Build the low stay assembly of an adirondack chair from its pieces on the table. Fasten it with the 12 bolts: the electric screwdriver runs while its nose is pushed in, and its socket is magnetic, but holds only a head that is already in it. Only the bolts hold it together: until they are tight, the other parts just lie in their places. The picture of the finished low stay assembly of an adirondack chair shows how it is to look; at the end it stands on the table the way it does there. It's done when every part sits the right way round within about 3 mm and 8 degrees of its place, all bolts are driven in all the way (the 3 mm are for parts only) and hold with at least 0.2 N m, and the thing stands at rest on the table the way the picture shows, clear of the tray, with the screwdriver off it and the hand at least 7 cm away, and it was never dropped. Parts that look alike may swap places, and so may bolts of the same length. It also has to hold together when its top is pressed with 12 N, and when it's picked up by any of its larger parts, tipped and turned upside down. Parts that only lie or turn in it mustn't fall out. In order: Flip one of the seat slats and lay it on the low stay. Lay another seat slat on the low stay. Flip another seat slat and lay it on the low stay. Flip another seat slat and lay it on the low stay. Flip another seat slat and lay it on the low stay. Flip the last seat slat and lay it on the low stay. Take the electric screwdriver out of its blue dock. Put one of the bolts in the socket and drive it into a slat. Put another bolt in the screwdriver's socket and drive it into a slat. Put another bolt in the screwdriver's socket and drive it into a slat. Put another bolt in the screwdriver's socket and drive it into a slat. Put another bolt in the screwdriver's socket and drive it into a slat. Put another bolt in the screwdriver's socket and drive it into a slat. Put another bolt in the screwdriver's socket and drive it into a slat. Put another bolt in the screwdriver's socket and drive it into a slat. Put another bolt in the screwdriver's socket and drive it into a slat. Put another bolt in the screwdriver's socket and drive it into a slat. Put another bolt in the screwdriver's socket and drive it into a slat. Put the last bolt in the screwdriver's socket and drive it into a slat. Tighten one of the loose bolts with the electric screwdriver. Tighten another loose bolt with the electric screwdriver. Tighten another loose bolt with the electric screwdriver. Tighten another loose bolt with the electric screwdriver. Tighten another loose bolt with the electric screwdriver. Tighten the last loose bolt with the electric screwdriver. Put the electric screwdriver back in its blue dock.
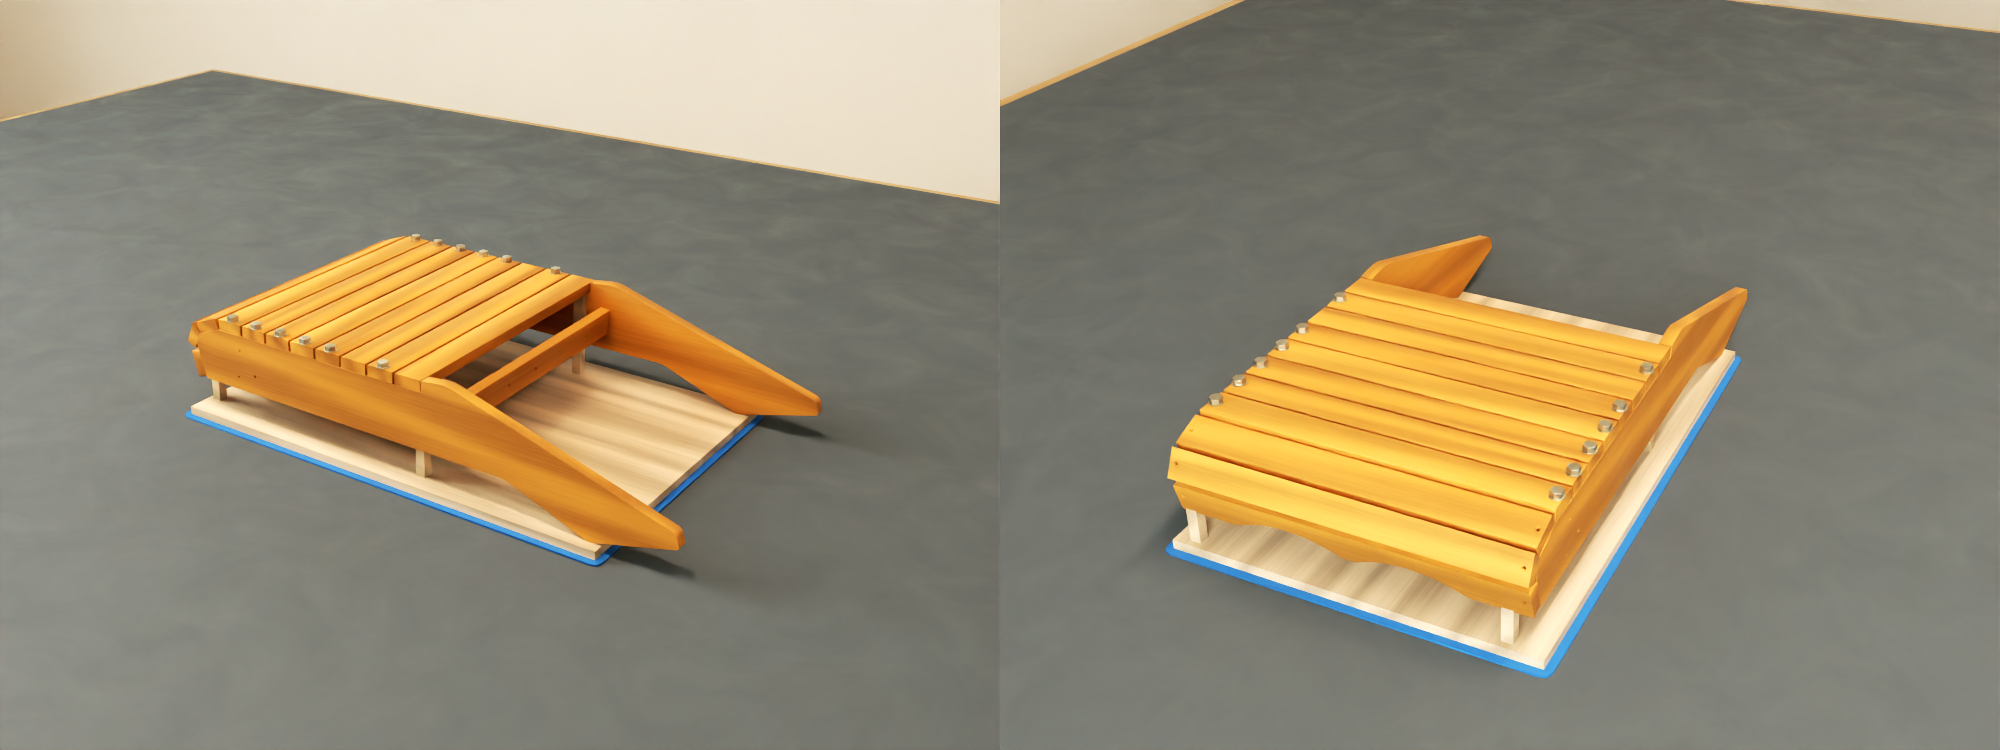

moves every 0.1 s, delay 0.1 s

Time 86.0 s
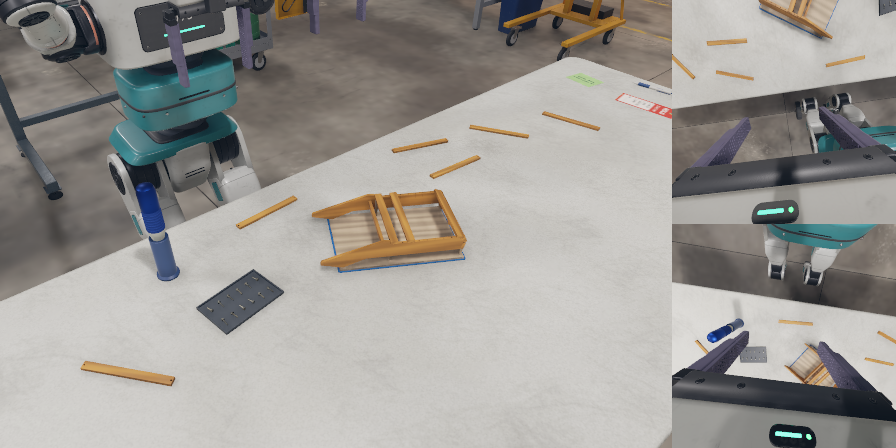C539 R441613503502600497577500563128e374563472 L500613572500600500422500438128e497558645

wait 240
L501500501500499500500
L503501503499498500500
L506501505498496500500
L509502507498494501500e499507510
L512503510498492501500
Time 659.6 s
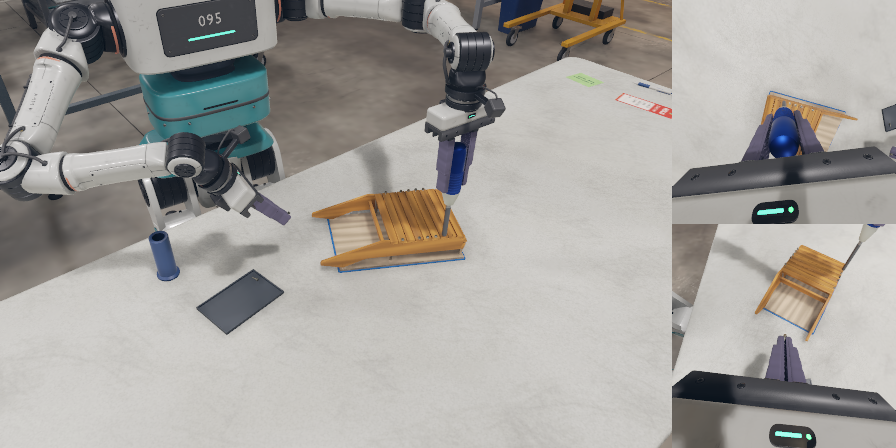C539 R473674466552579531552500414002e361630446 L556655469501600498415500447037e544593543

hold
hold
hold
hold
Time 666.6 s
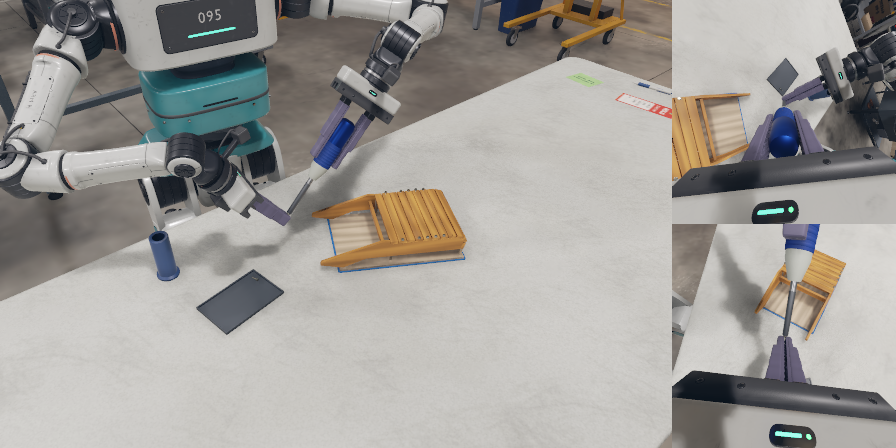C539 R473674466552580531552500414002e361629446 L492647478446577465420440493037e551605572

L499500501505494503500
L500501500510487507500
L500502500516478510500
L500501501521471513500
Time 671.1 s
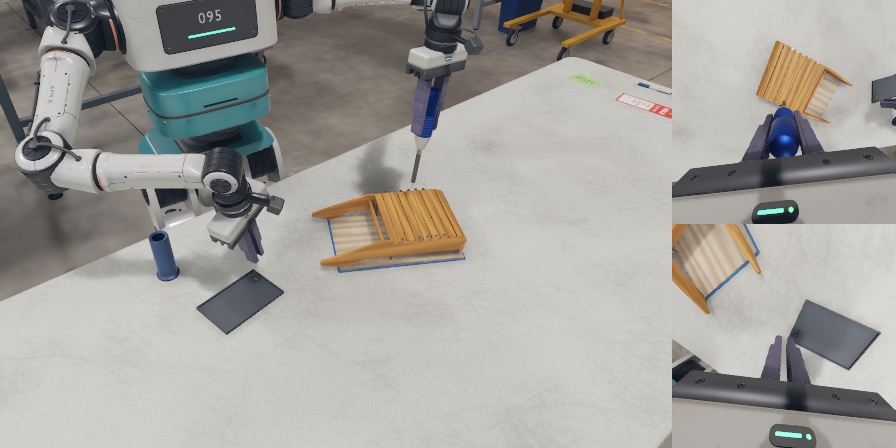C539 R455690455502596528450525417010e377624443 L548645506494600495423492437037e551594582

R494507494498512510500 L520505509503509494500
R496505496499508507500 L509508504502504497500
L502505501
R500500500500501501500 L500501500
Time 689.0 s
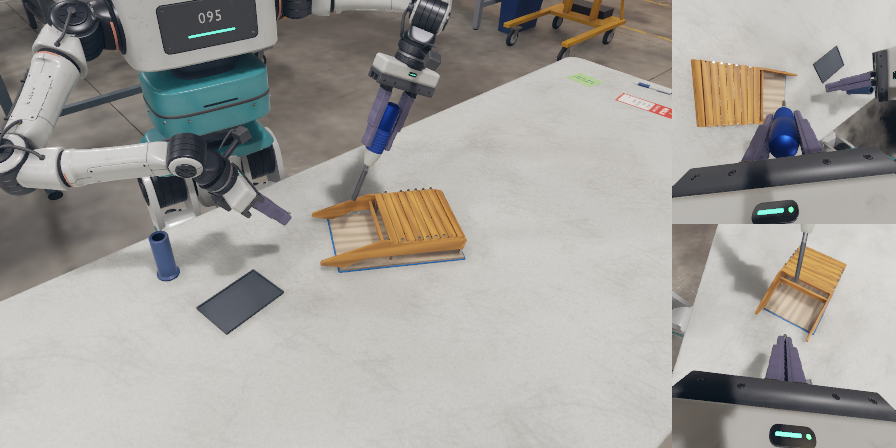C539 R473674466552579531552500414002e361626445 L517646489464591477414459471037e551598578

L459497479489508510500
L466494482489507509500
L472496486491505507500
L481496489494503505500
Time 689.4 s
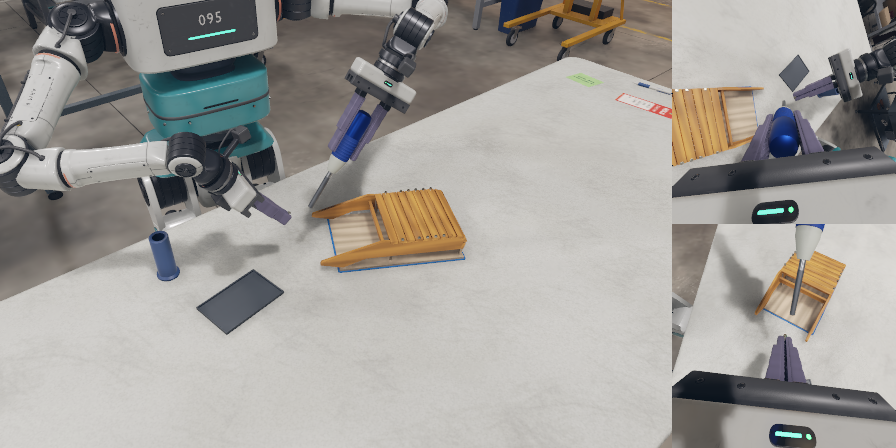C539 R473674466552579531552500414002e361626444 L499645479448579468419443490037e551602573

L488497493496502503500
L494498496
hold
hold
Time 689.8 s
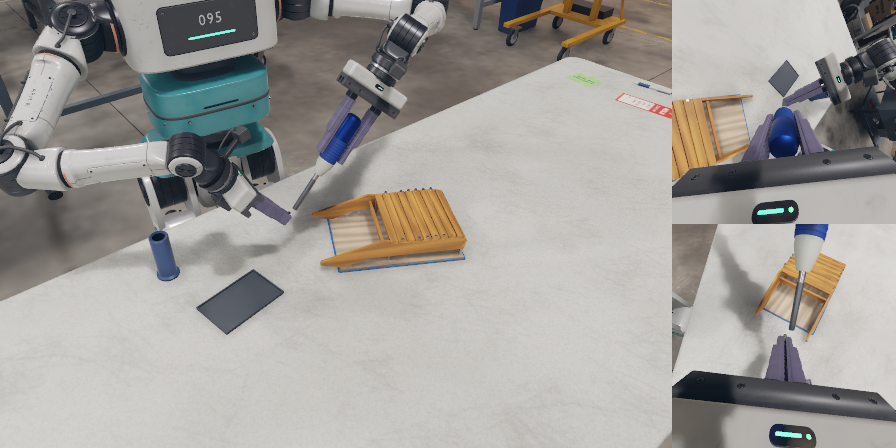C539 R473674466552579531552500414002e361626444 L495644477446577466420441493037e551603572

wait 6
L499500501
L497502502
L495503503
L494503503
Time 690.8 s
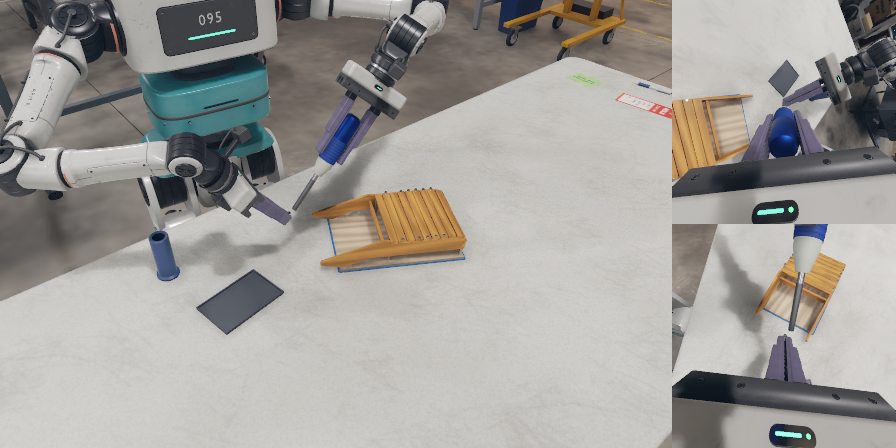C539 R473674466552579531552500414002e361626444 L494645478446577466420441493037e551603572

L495503503
R500499500 L497503501
L498502500
L498501500
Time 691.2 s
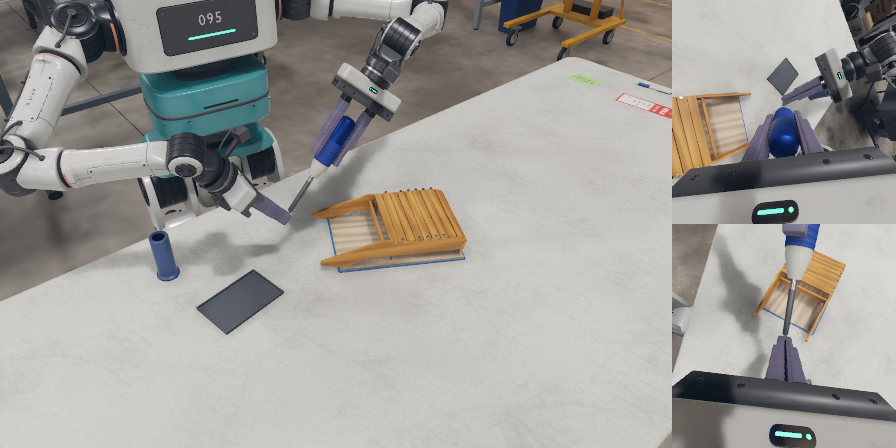C539 R473674466552579531552500414002e361626444 L492647478446577466420441493037e551604573

L498501501
L499501501
L500501500
hold
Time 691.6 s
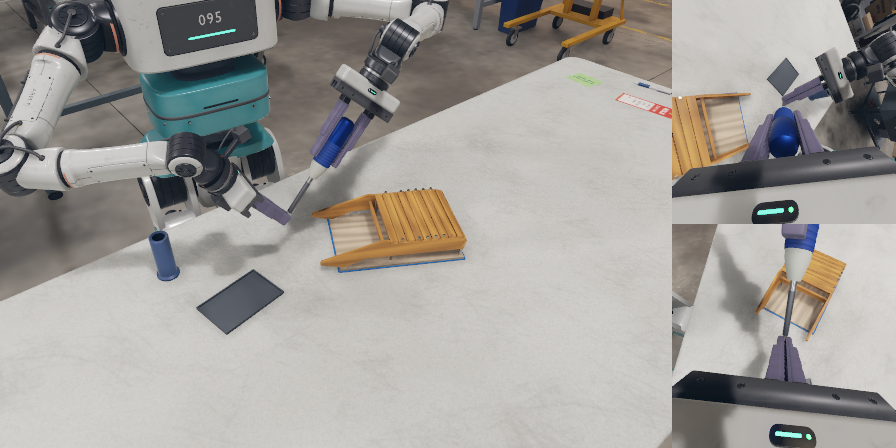C539 R473674466552580531552500414002e361626444 L492647478446577465420441493037e551604573

L500500499
L498499499
hold
L498499500
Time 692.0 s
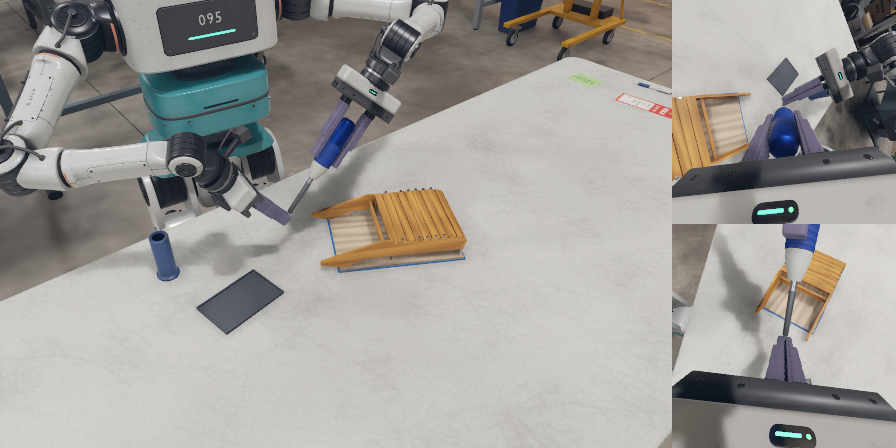C539 R473674466552580531551500414002e361626444 L492647478446577466420441493037e551604572

L498500501501499502500
L499501501504494504500
L499501500509487506500
L498501500516478510500
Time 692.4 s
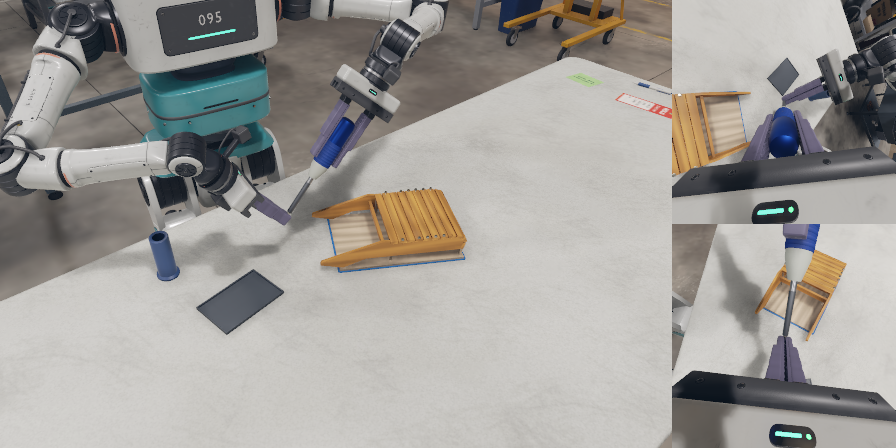C539 R473674466552580531552500414002e361626444 L492647478446577466421439488037e551604573

L498501499521471513500e501494498
Re500501500 L498500500524467514500
L498499500525466515500
L498500500525465515500
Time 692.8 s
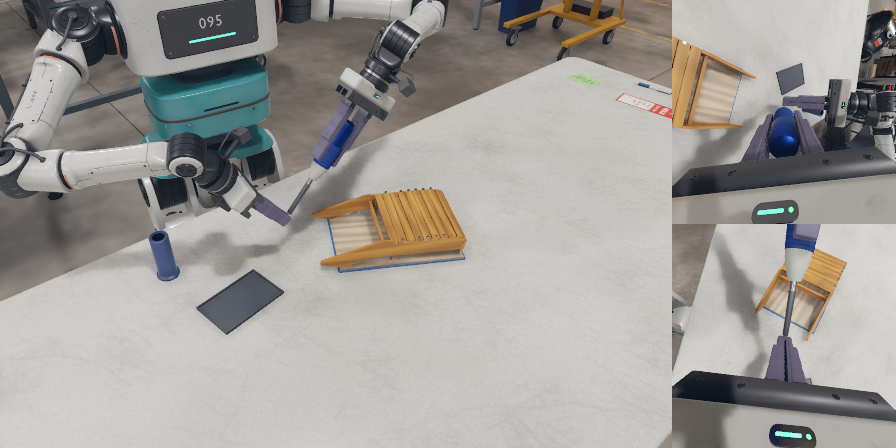C539 R473674466552580531552500414002e361626444 L492647479447577466453439436037e551600573

L498501500525466515500
L499499499523469514500
L499499500518475511500
L499500500510487506500
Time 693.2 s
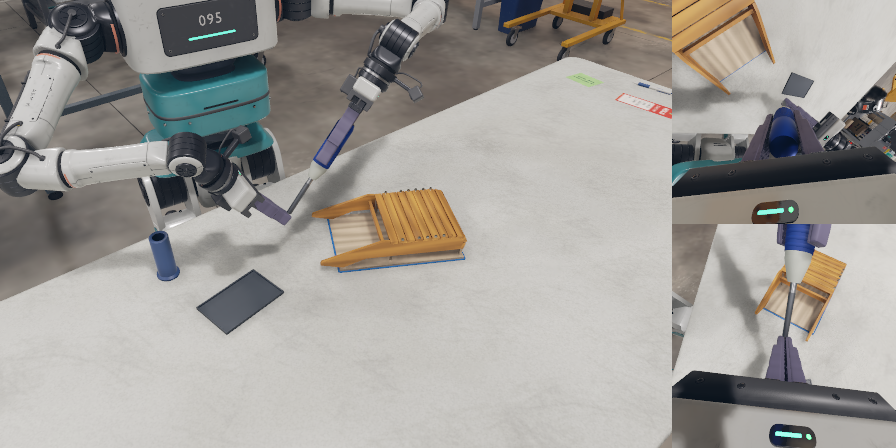C539 R473674466552580531552500414002e361627444 L491647479446578467503463407037e551599572

L499500500
hold
hold
hold
hold
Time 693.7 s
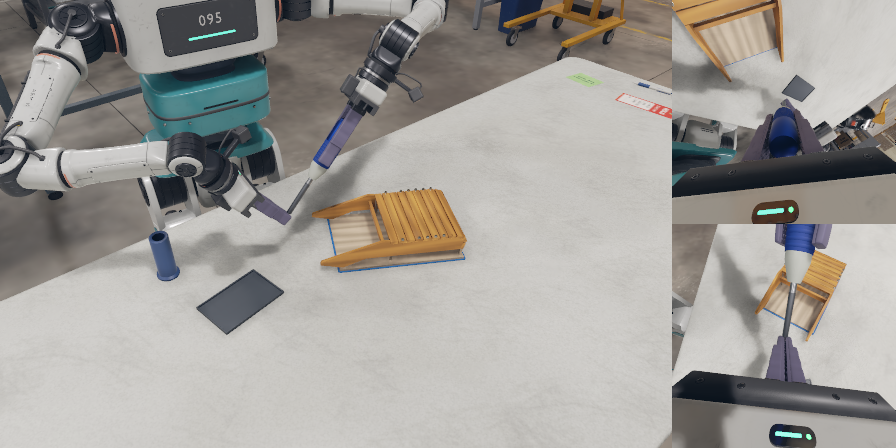C539 R473674466552580531552500414001e361627444 L491647479446578467511468406037e551599572

hold
R500499500500500499521
R501500500 L499499501
R501500500500500500500 L500499501
R500500501
L501498500
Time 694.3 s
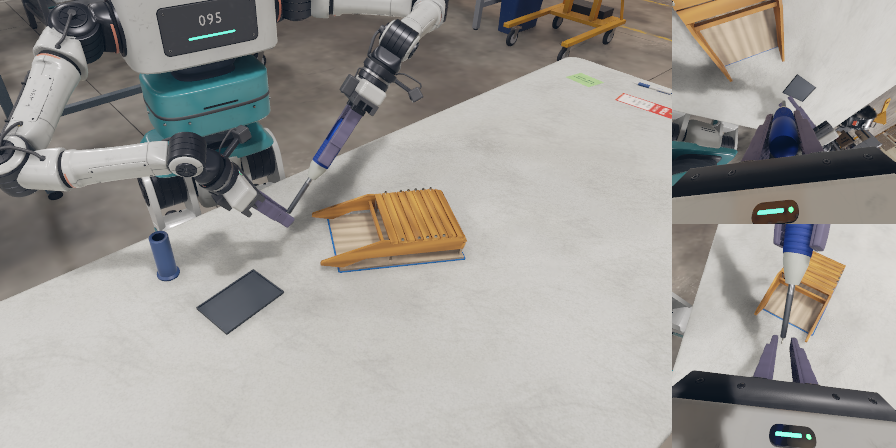C539 R474674466552579531552500414022e361627444 L491647480446578468510468406037e551599572

hold
hold
hold
hold
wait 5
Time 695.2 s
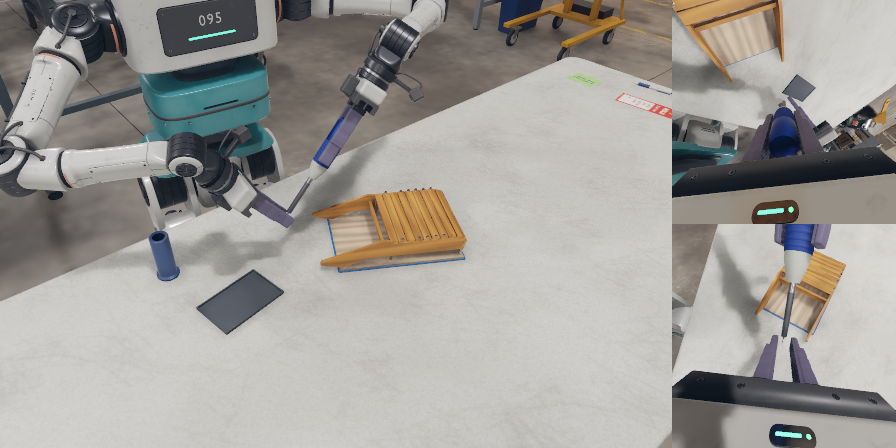C539 R473674466552579531552500414022e361627444 L491647480446578468510468406037e551599572

R493497496 L505495502499500499500
R481492490499500502500 L512489504499501498500
R470487486497500505500 L522488502499505494500
R463482485495500508500 L534493496498511488500
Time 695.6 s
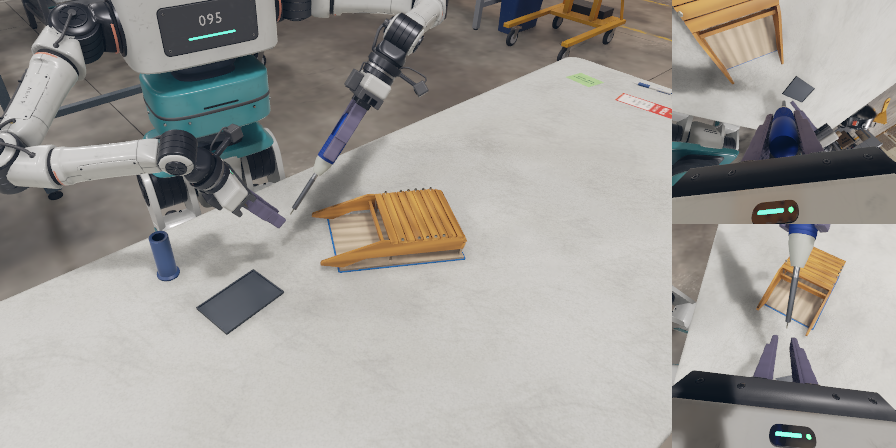C539 R468672463550581530552500414022e358625444 L494644481448579468508467406037e551598574

R459480485494500510500 L543498491497515485500
R457479484494500511500 L547501489498517483500
R456478484494500512500 L548502489498518482500
R455479484494500512500 L548501488499518483500
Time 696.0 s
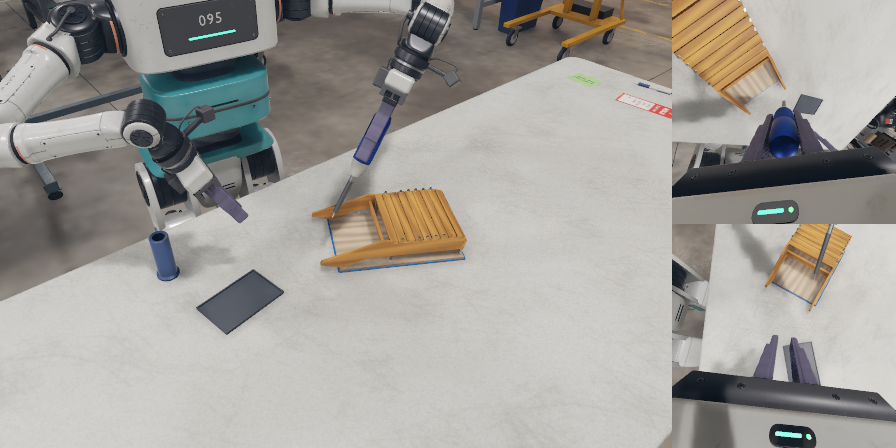C539 R450663456538590522551499414022e348616443 L514644477460589476478466409037e551596567

R455478486494499512500 L547501489500518484500
R455476487494499512500 L546502490501519484500
R456475487494500512500 L546502491501520484500
R456476486494500512500 L547500491502520484500
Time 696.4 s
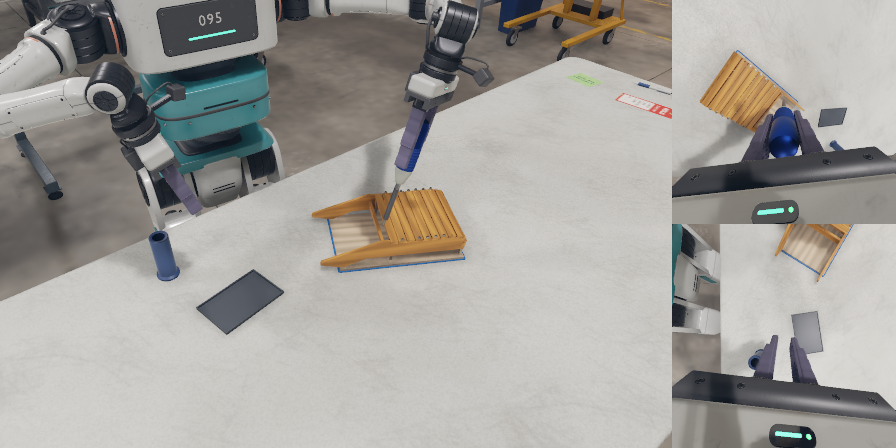C539 R427651448520597512551500414022e339605444 L538645472479597487442477422037e548592554

R457478486494500512500 L546500491503519485500
R457479486494500512500e488483505 L543500491504519486500
R461481487494499511500 L537501492504517488500
R467484489495499509500 L529501494503513491500
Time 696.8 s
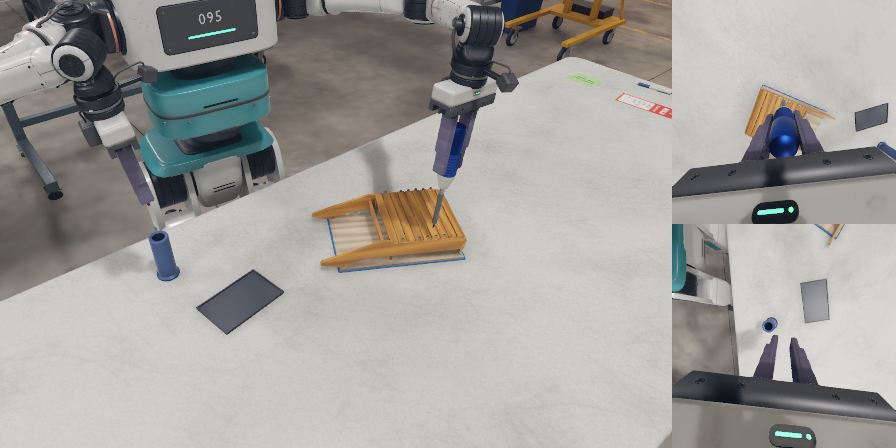C539 R409642442504600502552500414022e333598447 L557645468496600496420494440037e544587543

R475488491497500507500 L519504497502508494500
R484491493498500505500 L509506499501504497500
R491494496e498493501 L502506500
R497498499499500501500 L500502500
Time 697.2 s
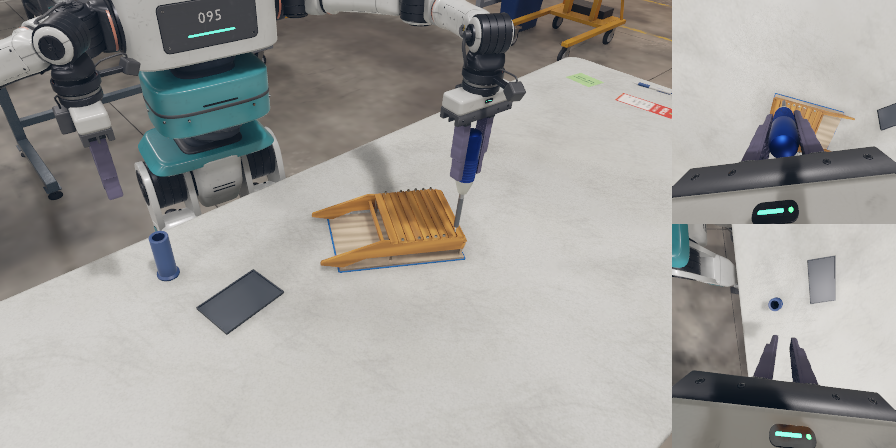C539 R401638439497600499552500415022e331595448 L562648468501600499415500447037e542588540

R499500500
R500500500
hold
hold
hold
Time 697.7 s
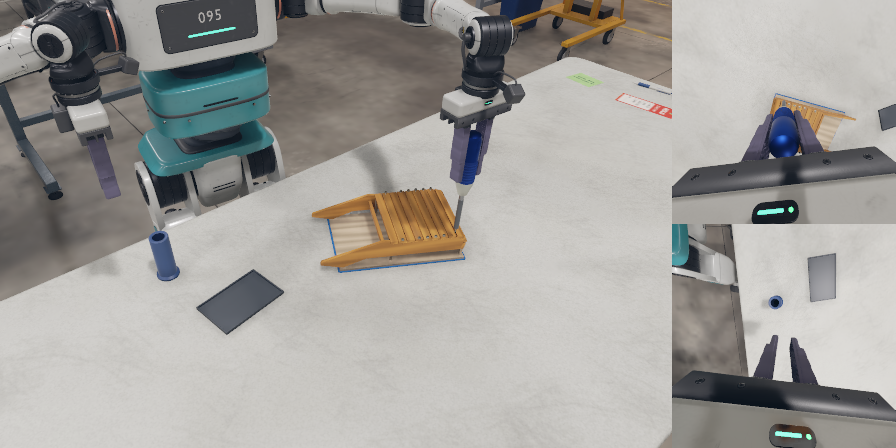C539 R401638439497600498552500414022e331595448 L562648468501600499415500447037e542588540

hold
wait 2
L499500501
L498502502
L498504504
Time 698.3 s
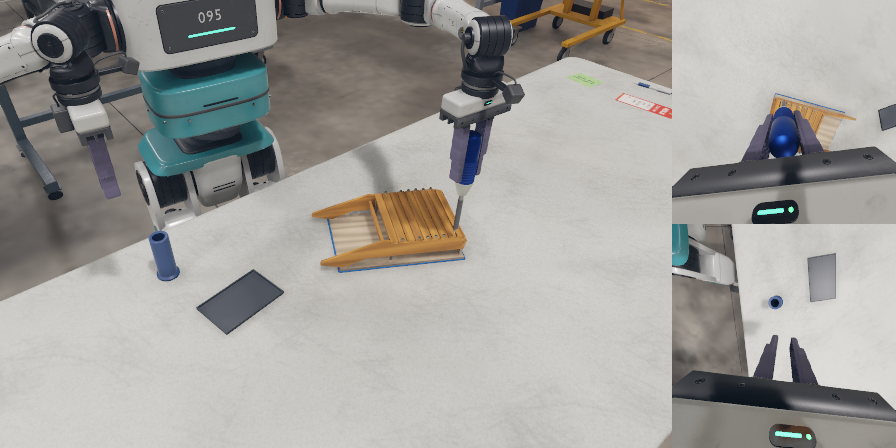C539 R401638439497600498552500414022e331595448 L561649468501600499415500447037e543588541

L498505506
L498504505
L499501503
L500500501
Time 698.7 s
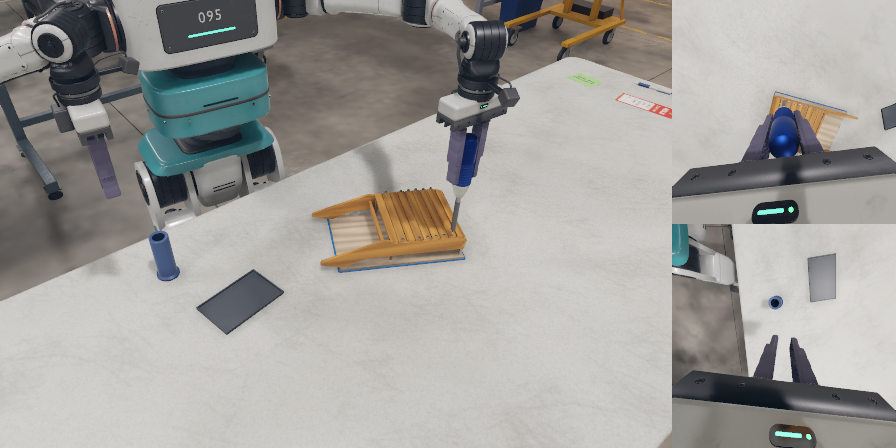C539 R401638439497600498552500414022e331595448 L561651470501600499415500447037e544589543

L500500500
L500500500
hold
hold
hold
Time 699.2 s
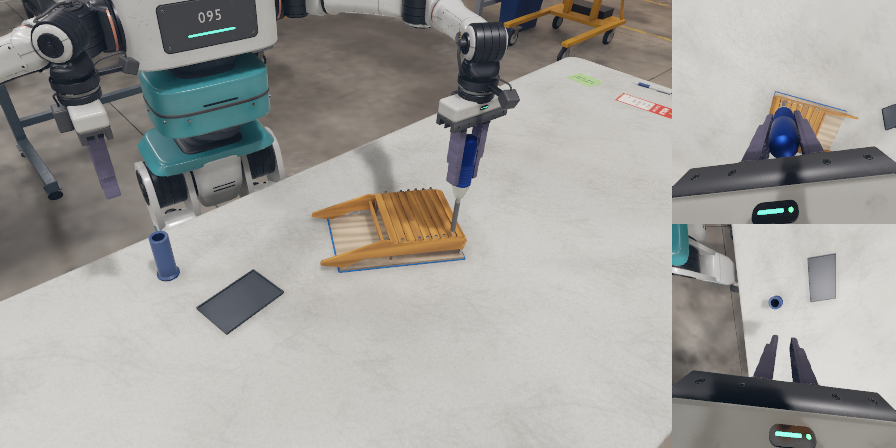C539 R401638439497600498552500414022e331595448 L561651470501600499415500447037e544590543

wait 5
L500500499
L500501499
L499501500
L499500500
L499501501
